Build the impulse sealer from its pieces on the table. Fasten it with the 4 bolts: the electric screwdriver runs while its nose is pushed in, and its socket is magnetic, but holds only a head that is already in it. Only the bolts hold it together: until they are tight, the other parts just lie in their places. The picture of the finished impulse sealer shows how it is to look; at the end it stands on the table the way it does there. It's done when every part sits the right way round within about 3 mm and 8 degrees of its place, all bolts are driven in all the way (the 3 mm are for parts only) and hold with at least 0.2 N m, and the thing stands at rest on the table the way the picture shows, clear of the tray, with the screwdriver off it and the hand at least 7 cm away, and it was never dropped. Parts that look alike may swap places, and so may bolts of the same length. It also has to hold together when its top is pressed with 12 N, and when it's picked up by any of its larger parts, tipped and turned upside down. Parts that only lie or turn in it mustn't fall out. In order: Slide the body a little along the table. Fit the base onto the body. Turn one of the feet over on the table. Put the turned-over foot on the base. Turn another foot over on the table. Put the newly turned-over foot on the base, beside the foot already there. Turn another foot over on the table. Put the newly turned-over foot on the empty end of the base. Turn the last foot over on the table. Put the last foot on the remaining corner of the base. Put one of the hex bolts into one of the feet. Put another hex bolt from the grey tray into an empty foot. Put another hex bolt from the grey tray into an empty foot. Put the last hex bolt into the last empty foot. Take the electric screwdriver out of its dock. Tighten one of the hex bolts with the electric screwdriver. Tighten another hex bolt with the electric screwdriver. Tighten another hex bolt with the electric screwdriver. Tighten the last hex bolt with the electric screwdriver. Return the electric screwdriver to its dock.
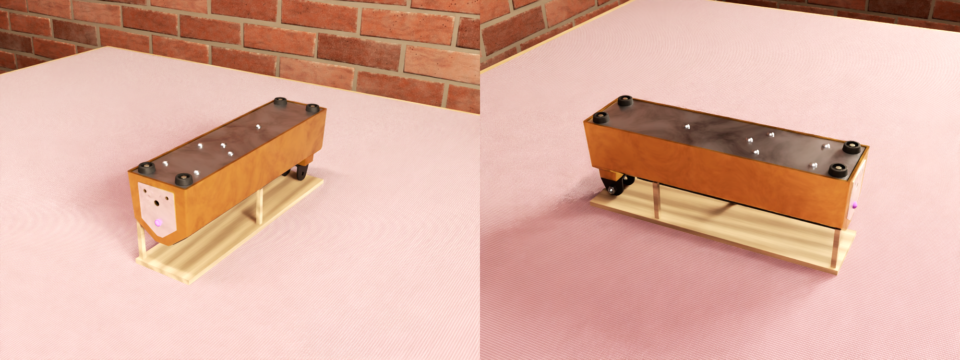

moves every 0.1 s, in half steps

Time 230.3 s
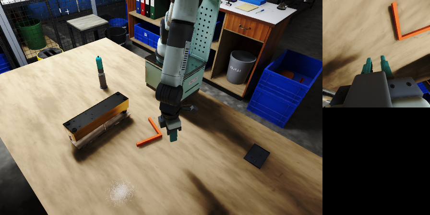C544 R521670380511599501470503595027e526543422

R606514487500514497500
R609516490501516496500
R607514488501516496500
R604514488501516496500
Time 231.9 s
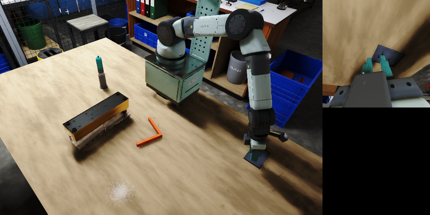C544 R612689373521598496518501598027e579572427

R555534497500510497500
R528522496
R514510500
hold
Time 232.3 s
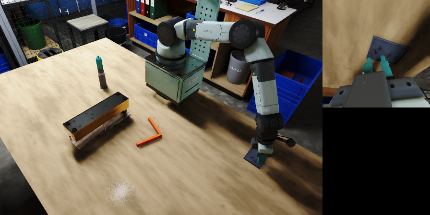C544 R619694372521598495522500597027e583579428

hold
hold
hold
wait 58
R500500500500500500497
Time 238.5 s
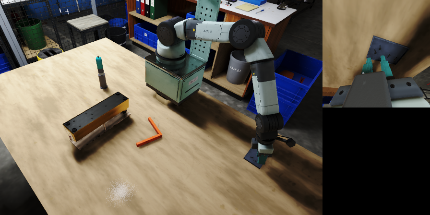C544 R619694372522597495522500597027e583579428

R500500500500500500496
hold
R500500500500500500497
hold
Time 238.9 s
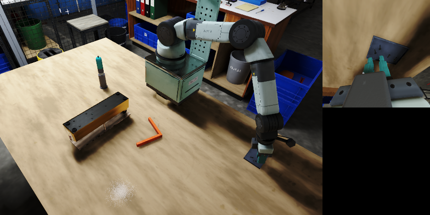C544 R619694372522597495522500597020e583579428

R500500500500500500497
hold
R500500500500500500497
hold
